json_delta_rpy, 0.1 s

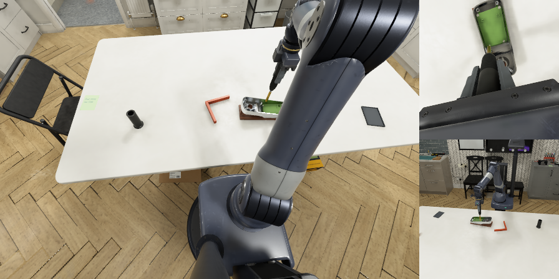R 513 -176 202, 0 1 -100, -99 10 0, 30. Base. Camera 5 147 676, 46 -4 -88, -10 -100 0

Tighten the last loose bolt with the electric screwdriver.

{"arm": {"grip": 0.00}}
